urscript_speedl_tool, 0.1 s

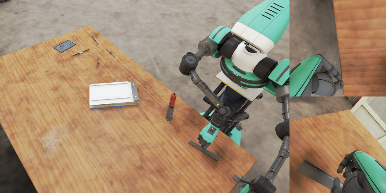R 394 1065 628, -5 100 0, -62 -3 -79, 3, tips 18 34 107, 18 61 107, 6 43 74, -10 40 66, -21 39 60. L 544 1067 446, 24 56 79, 16 -83 53, 0, tips 15 -41 124, 16 -53 125, 6 -44 70, -10 -41 62, -21 -40 57. Base. Camera 1115, 4 74 67, 100 -6 0

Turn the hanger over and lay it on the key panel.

speedl(in_tool([-0.001, 0.034, 0.005, 0.00, 0.00, 0.00]), a=5) # right
rq_move(245) # right
set_thumb([0.000, 0.000, 0.000]) # right
set_index([0.000, 0.000, 0.000]) # right
set_middle([0.000, 0.000, 0.000]) # right
set_ring([0.000, 0.000, 0.000]) # right
set_little([0.000, 0.000, 0.000]) # right
speedl(in_tool([0.000, 0.000, 0.000, 0.00, 0.00, 0.00]), a=5) # left
rq_move(255) # left
set_thumb([0.000, 0.000, 0.000]) # left
set_index([0.000, 0.000, 0.000]) # left
set_middle([0.000, 0.000, 0.000]) # left
set_ring([0.000, 0.000, 0.000]) # left
set_little([0.000, 0.000, 0.000]) # left
set_base([0.000, 0.000, 0.00])
